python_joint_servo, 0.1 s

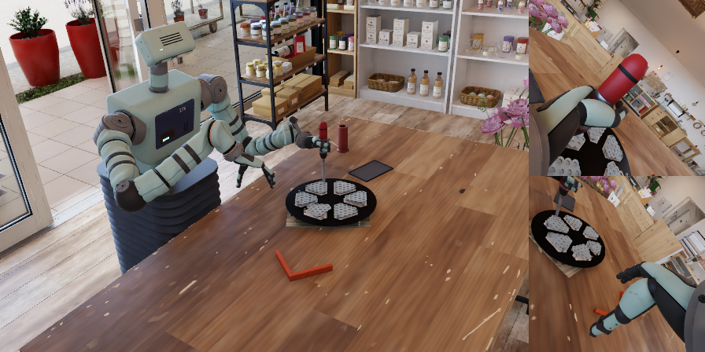R joints 71 49 -36 110 94 -101 60, 542 -99 216, 1 0 -100, 82 57 0, 81, tips 13 -11 103, 18 87 105, 3 89 105. L joints 15 22 6 119 40 -40 100, 572 245 185, 64 -77 1, -76 -64 9, 0, tips 29 -53 87, 17 -30 58, 5 -30 57. Torso joints 184. Base. Camera 1442 -1170 1007, -55 68 -48, 80 60 -7
right.servo_j([1.245, 0.861, -0.625, 1.918, 1.644, -1.762, 1.052])
right.gripper.move(0.081)
right.move_thumb(0.013, -0.011, 0.103)
right.move_index(0.018, 0.087, 0.105)
right.move_middle(0.003, 0.089, 0.105)
left.servo_j([0.263, 0.378, 0.112, 2.072, 0.706, -0.694, 1.744])
left.gripper.move(0.000)
left.move_thumb(0.029, -0.053, 0.087)
left.move_index(0.017, -0.030, 0.058)
left.move_middle(0.005, -0.030, 0.057)
torso.move(0.184)
base.move(0.000, 0.000, 0.000)

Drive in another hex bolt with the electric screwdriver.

right.servo_j([1.244, 0.862, -0.625, 1.921, 1.644, -1.761, 1.053])
right.move_index(0.018, 0.089, 0.104)
left.servo_j([0.271, 0.380, 0.119, 2.089, 0.709, -0.730, 1.763])
left.move_thumb(0.028, -0.056, 0.085)
left.move_index(0.018, -0.038, 0.046)
left.move_middle(0.004, -0.038, 0.049)
